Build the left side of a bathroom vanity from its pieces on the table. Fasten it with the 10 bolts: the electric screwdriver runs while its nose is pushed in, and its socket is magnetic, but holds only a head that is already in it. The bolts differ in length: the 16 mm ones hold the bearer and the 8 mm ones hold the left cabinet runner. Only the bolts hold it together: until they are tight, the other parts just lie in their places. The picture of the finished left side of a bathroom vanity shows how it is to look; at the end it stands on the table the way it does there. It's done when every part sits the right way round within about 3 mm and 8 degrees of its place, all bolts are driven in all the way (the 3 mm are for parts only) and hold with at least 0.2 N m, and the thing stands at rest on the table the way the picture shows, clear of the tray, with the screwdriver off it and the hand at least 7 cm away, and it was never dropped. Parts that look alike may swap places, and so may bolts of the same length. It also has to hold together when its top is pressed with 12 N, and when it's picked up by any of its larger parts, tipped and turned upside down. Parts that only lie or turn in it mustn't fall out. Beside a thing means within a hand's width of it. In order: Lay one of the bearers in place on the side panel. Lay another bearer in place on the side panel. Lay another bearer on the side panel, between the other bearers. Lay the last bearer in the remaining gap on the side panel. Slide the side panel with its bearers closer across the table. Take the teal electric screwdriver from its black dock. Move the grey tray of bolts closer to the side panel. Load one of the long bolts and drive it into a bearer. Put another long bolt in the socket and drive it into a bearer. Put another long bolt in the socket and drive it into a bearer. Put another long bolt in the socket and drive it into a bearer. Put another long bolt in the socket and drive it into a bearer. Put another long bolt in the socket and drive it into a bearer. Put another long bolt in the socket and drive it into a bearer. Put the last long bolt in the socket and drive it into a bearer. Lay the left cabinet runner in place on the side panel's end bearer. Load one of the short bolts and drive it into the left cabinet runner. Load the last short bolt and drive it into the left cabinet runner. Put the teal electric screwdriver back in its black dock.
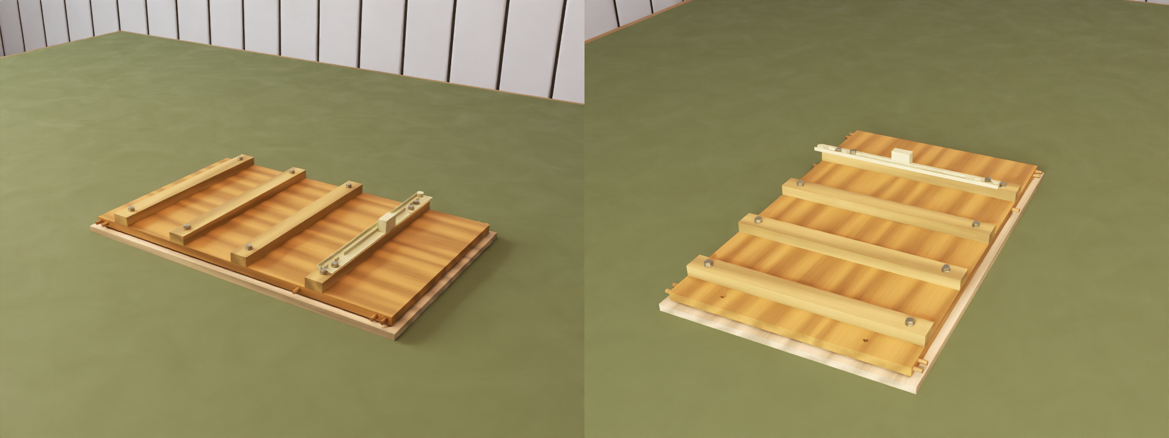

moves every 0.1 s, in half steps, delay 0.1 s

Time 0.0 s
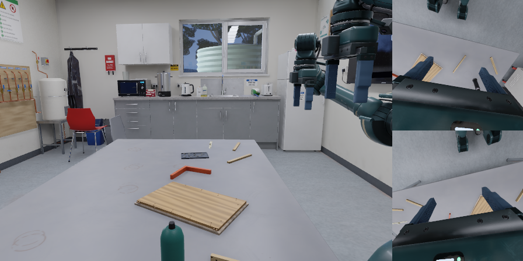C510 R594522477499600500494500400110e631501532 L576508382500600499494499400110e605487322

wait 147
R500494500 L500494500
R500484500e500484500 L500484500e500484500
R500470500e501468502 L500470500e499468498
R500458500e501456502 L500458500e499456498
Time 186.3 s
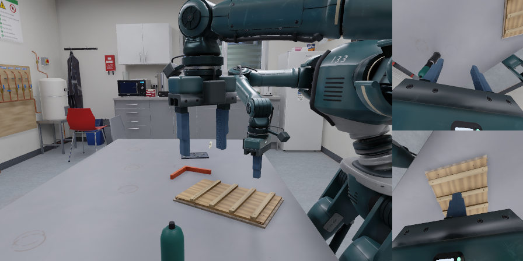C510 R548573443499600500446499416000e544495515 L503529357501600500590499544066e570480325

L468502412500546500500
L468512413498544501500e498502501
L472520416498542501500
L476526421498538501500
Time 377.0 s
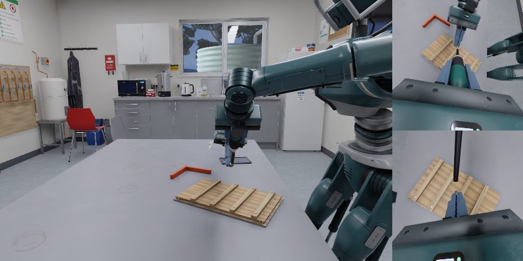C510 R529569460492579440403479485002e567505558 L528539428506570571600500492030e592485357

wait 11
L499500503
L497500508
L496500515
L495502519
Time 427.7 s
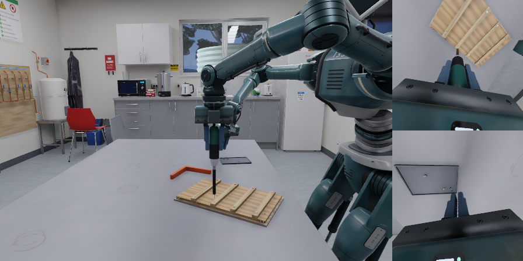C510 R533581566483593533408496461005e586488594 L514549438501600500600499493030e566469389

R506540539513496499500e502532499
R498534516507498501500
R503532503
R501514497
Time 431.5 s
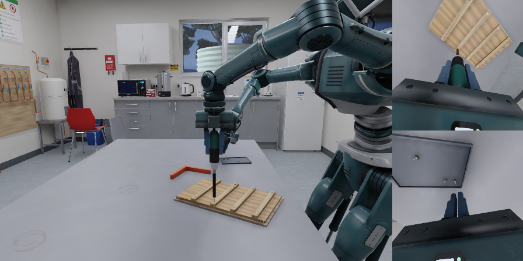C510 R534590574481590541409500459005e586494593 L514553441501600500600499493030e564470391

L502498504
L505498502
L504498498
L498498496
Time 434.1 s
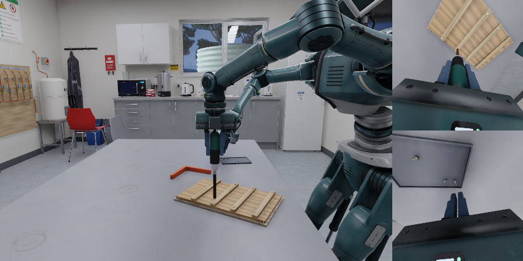C510 R534590574481590541409500459005e586494593 L514554441501600500600499493030e564470391

L501504502
L500502500
L499502498
hold
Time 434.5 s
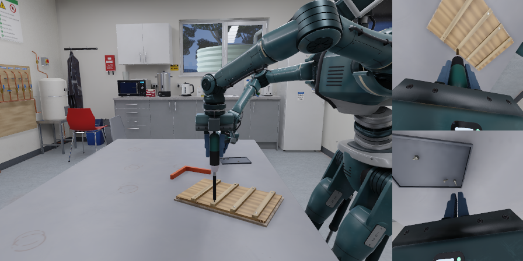C510 R534590574481590541409500459005e586494593 L514555441501600500600499493030e564471391

L498500501
hold
L501502502
L503506501
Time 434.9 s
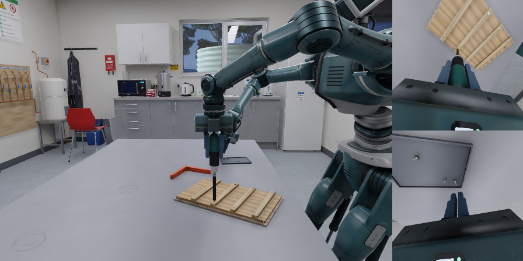C510 R534590574481590541409500459005e586494593 L514556441501600500600499493030e564471392

L502508499
L501510497
L498512496
L497512499
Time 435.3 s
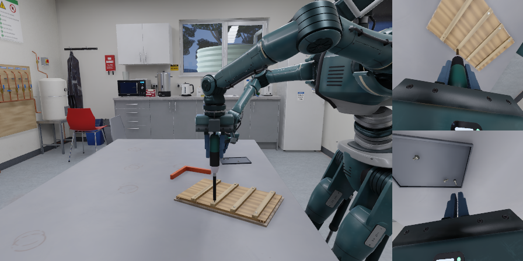C510 R534590574481590541409500459005e586494593 L514556441501600500600499493030e564472391

L499512498
L500514500
hold
hold
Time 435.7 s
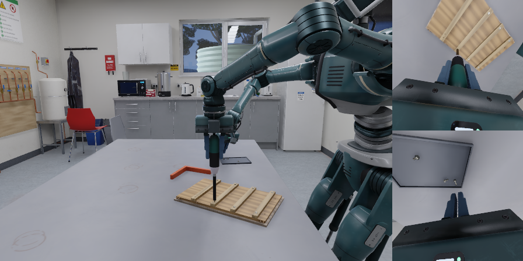C510 R534590574481590540409500459005e586494593 L514557441501600500600499493030e563472392

hold
L502510499
hold
L500510500
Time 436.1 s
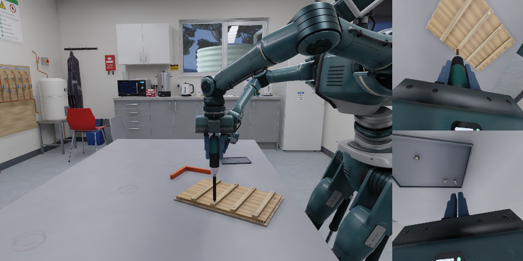C510 R534590574481590540409500459005e586494593 L514557441501600500600499493030e563472392

hold
hold
hold
hold
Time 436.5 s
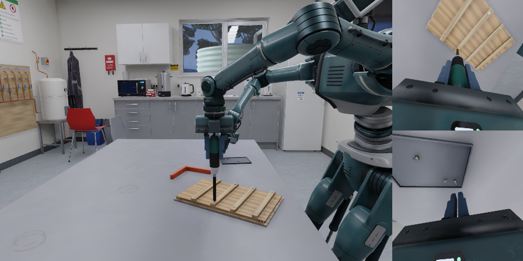C510 R534590574481590540409500459005e586494593 L514557441501600500600499493030e563472392

L500510500
hold
L500512500
hold
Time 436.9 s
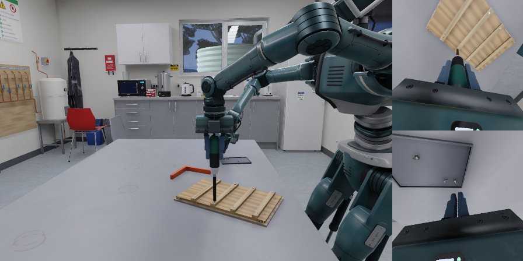C510 R534590574481590541409500459005e586494593 L514557441501600500600499493030e563472392

hold
L500512500
hold
hold
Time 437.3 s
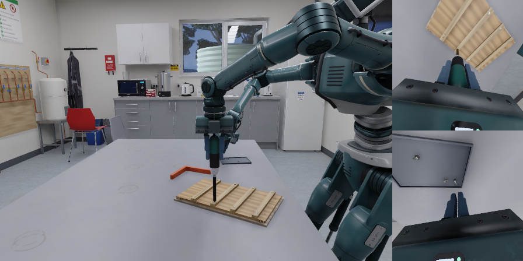C510 R534590574481590541409500459005e586494593 L514557441501600500600499493030e563472392

hold
L502512499
hold
hold
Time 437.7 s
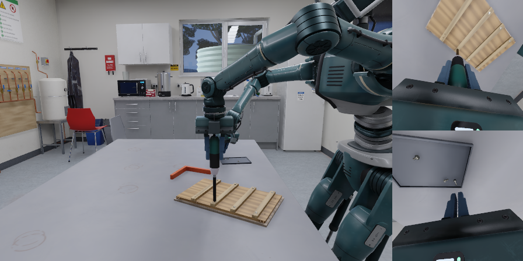C510 R534590574481590540409500459005e586494593 L514557441501600500600499493030e563472392

hold
L500512500
hold
L500512500
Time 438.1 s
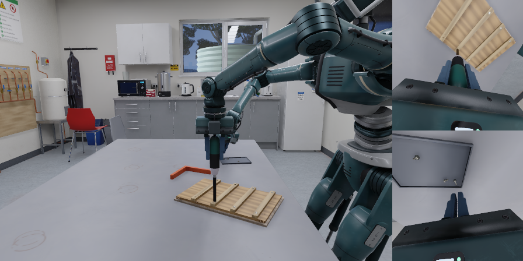C510 R534590574481590540409500459005e586494593 L514558441501600500600499493030e563472392

hold
hold
hold
hold
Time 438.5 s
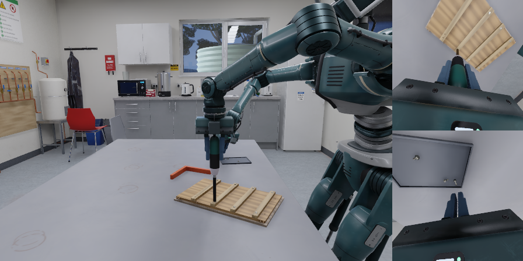C510 R534590574481590541409500459005e586494593 L514558441501600500600499493030e563472392

hold
L501512497
hold
L502512499
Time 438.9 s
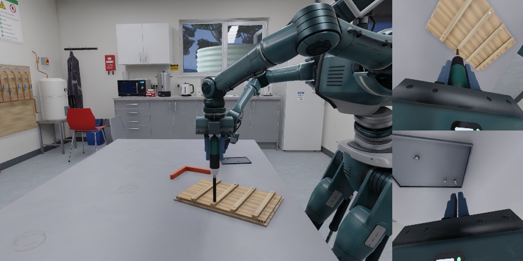C510 R534590574481590540409500459005e586494593 L514558441501600500600499493030e563472392

hold
hold
hold
hold
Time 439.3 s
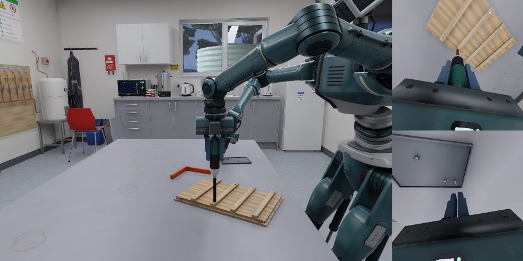C510 R534590574481590540409500459005e586494593 L514558441501600500600499493030e563472392

hold
hold
L499512498
hold
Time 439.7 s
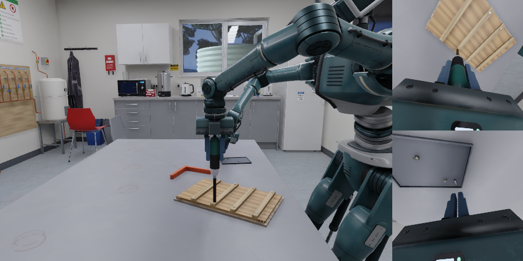C510 R534590574481590540409500459005e586494593 L514558441501600500600499493030e563472392

hold
hold
hold
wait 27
R499502498497500499495 L502510499
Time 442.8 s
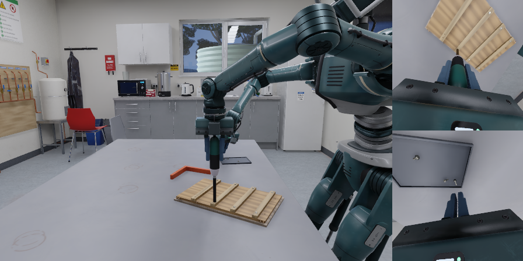C510 R534590574481590540409500459005e586494593 L514558441501600500600499493030e563473392

R500502496491500495500 L502504499
R503502492483500492500 L500500500
R506504489470500487500 L500500500
R509504485459502481500 L498500496504500500500
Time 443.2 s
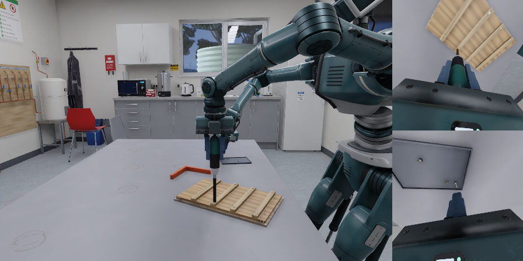C510 R534590572487595528409500459000e588494595 L514557441501600500600499493030e563472392

R508506483457502482500 L498500481515500500500
R506510484463500486500 L498502466528500499500
R506516489475500489500 L498504460534500498500
R504520494487500495500 L498506460536500497500
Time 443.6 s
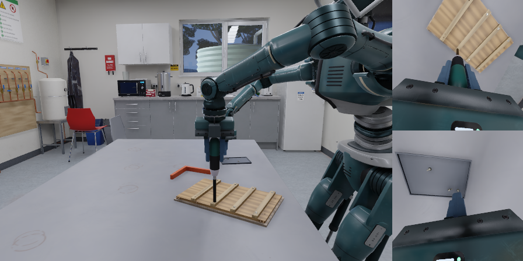C510 R536592569499600503409500460000e591496598 L514557434502598518600499493030e569476381

R503518497 L496510460536500497500
R501512497 L496512460536500497500
R502506499 L498510466530500500500
L499504472526498499500
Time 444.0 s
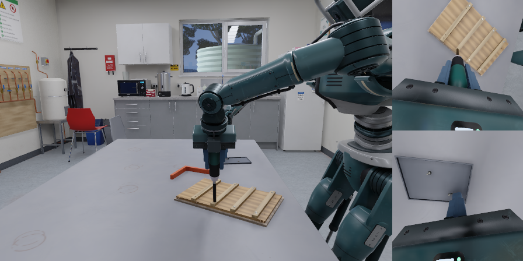C510 R536595568499600501409500460000e591498597 L513560426504590543600500492030e576485371

R501502502 L498500475523498498500
L497498477519500498500
L497494484504500500500
L499484494489500500500e497476503
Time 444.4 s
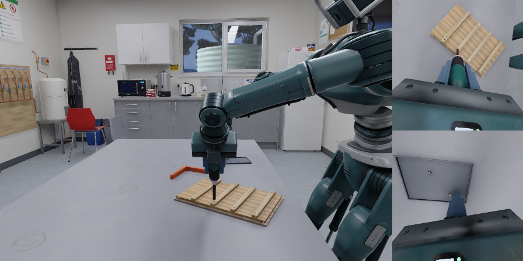C510 R536595568499600501409500460000e591498597 L513559421504585553600500493030e578489368

Re497498499 L500474496475500502500
L500470491464500503500e490452513
L503464488457500501500
L500450489455500502500
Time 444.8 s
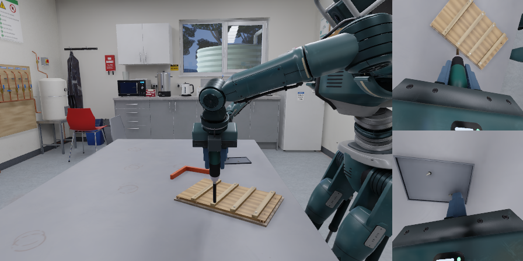C510 R536595568499600501409499460000e592498598 L513553420503595531600500493030e577479370

L502454490456500504500
L500460491462500504500
L499468494472500501500
L500478496483500501500
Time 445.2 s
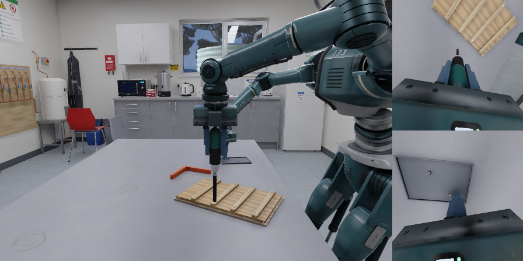C510 R536595568499600501409499460000e591498598 L513545418500600503600500493030e574469376

L501490497492500501500
hold
hold
L498498501
hold
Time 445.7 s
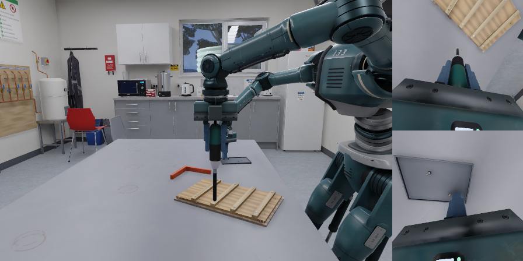C510 R536595568499600501409500460000e591498598 L513544417500600499600500493030e574468377

hold
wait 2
R500502500
R500504500
R500506500
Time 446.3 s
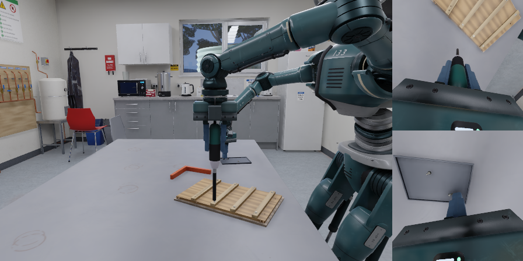C510 R536596568499600501409500460000e591498597 L513544417500600499600500493030e574468377

R500506500
R502506499
R505506496
R506506489
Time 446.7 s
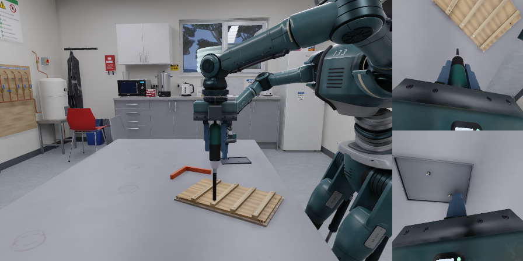C510 R537596568499600501409499459000e591498597 L513544417500600499600500493030e574468377

R509506485
R511504480
R513504479499500498500
R512504482
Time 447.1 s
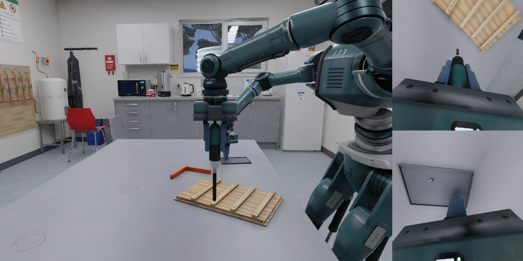C510 R538596564499600501409499460000e591498597 L513544417500600499600500493030e574468377

R511504484
R511504484
R511506484
R507506486
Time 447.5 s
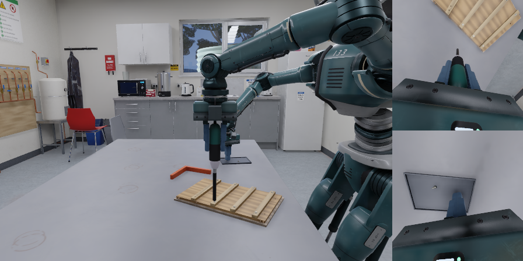C510 R540596561499600501409499460000e590498597 L513544417500600499600500493030e574468377

R505502491
R504494498
R499478503
R497462503
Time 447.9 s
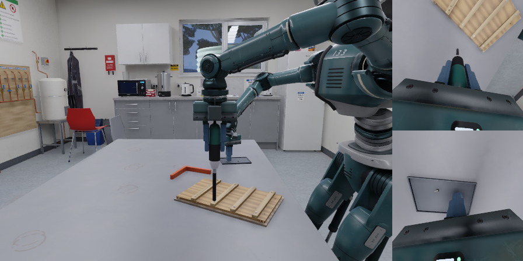C510 R541594560500600501409500460000e591498597 L513544417500600499600500493030e574468377

R496454506
R496454506
R498460505
R498472501
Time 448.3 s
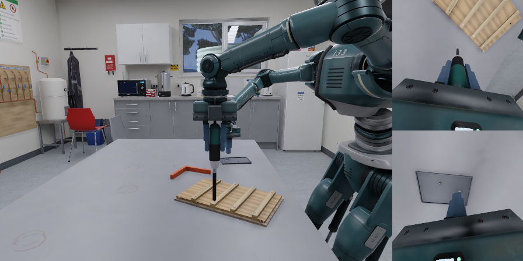C510 R540585561499600500409500460000e593493600 L513544417500600499600500493030e574468377

R498484501
hold
hold
hold
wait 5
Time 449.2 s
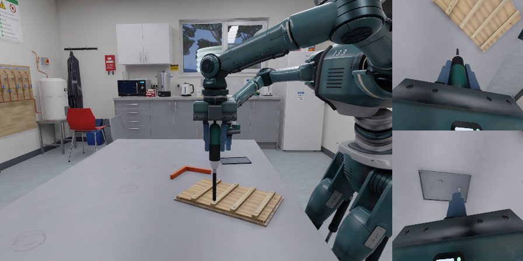C510 R540583561500600500409500460000e594493600 L513544417500600499600500493030e574468377

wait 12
R503494503500504500514
R513484510500512500509
R523468518500522500500
R534448529500532500500
R539442533500538500500e554472533
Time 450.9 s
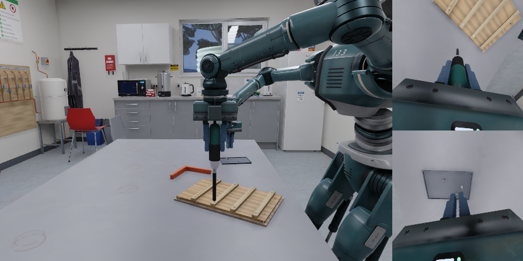C510 R543578564499600501404500471008e600490605 L513544417500600499600500493030e574468377

R529454527500532500500
R518472516500520500500
L500500500
R503498501
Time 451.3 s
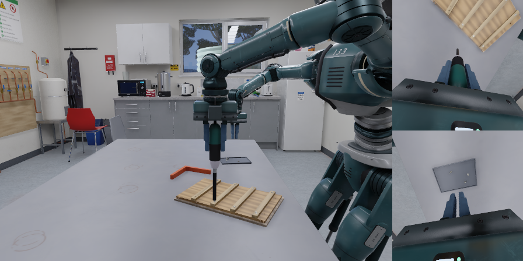C510 R549569569499600501400499491008e607487608 L513544417500600499600500493030e574468377

hold
hold
hold
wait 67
R498504501500508500492
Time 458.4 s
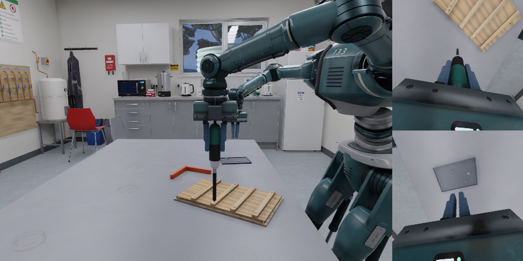C510 R549569569499600501400499491008e607487608 L513544417500600499600500493030e574468377

R493510499499522498500
R488516497499540498500
R481520495500556500500
R480524494501564502500
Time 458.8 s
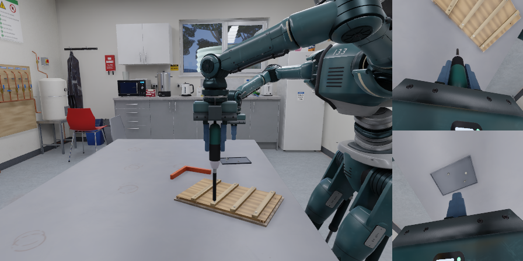C510 R547572568500600500402500519000e604488607 L513544417500600499600500493030e574468377

R479526492500564500500
R479526492500566500500e473506483
R481526491500566500500 Le500504500
R481526491501566502500e476510484
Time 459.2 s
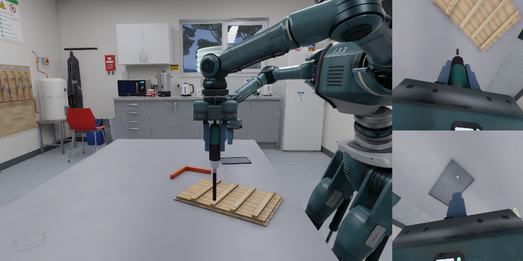C510 R542578566500600500423500563000e599491603 L513544417500600499600500493030e574468377

R482526493500566500500
R478522494500566500500 L500494500500500500500
R482530493500566500500
R481528491501566502500
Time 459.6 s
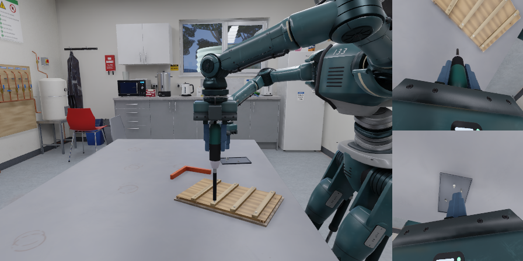C510 R537584564501600500463500593000e594494600 L513544417500600499600500493030e574468377

R482526488501566502500
R483524490500556500500
R489528494500542500500e482510484
R496528495500526500500
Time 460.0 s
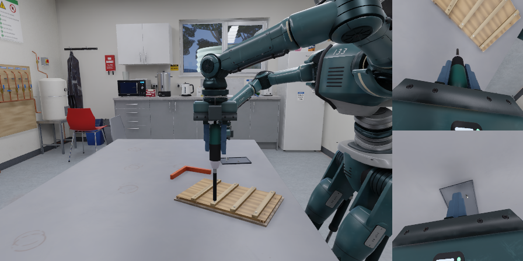C510 R534590562501600500503500600000e589497596 L513544417500600499600500493030e574468377

R501526497
R507520501
R510510502
R511502500
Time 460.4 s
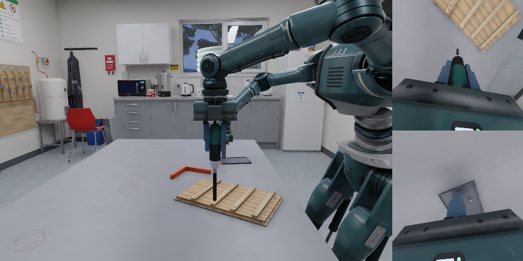C510 R535594562501600500508500600000e589499595 L513544417500600499600500493030e574468377

R511500500
R511500500
R510500498
R508500499
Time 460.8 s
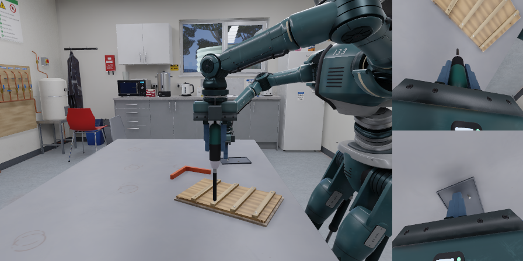C510 R537594562500600500508500600000e590499596 L513544417500600499600500493030e574468377

R506500499
R504498500
R503494501
R505488502500500500514
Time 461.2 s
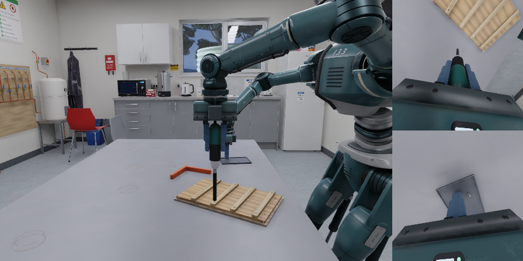C510 R538594561501600500508500600000e591498597 L513544417500600499600500493030e574468377

R509480500500500500509
R514478498
R519478498
R519484498
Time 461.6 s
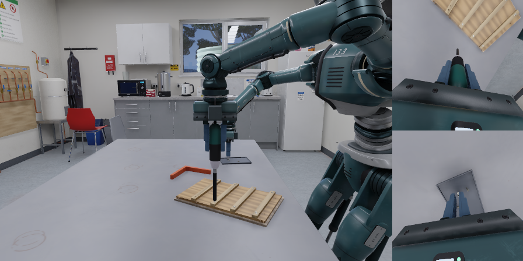C510 R541589561500600500508500600008e594496599 L513544417500600499600500493030e574468377

R516490497
R511496500
R504500500
hold
